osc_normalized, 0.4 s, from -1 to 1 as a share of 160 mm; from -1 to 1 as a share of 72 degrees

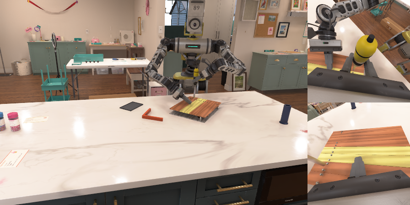R 545 -19 54, 16 80 -58, 98 -19 0, 0. L 439 15 181, -34 -70 -63, -90 44 0, 31. Base. Camera 1980 -114 559, -94 -10 -34, -11 99 2

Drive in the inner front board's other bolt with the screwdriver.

[0.000, 0.000, 0.000, 0.000, 0.000, 0.000, 0.99, -0.041, -0.066, -0.018, 0.000, 0.000, 0.000, 0.61, 0.000, 0.000, 0.000]
